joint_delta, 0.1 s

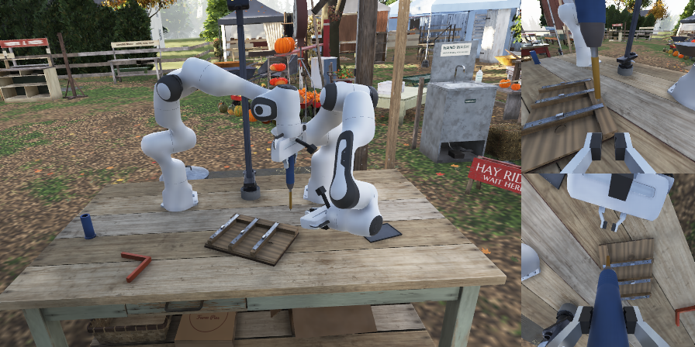R joints 29 18 32 99 -10 66 9, 411 173 330, 1 1 -100, 82 -58 0, 32. L joints -16 36 14 112 33 102 25, 466 244 147, -75 -63 -19, -64 76 0, 14. Camera 1645 69 798, -93 -1 -38, 1 100 -5

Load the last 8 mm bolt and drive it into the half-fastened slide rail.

R468467485554520472502468 L474504484440475568507500
